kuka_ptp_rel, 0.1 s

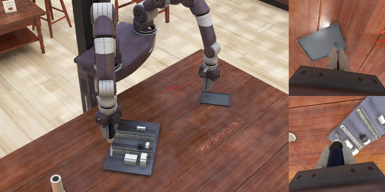R joints 57 15 30 96 0 38 -42, 263 -507 171, 0 0 -100, 26 97 0, 33. L joints -12 45 15 96 2 23 85, 466 101 53, 2 -2 -100, -97 26 -3, 8. Torso joints 683. Base. Camera 860 -1362 1218, -35 68 -64, 89 46 1

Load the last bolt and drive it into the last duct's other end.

R: GRIP(0.4)
L: PTP_REL {A1 -0.12, A2 -0.14, A3 0.15, A4 0.05, A5 -0.23, A6 -0.26, A7 -3.79}
L: GRIP(9.0)
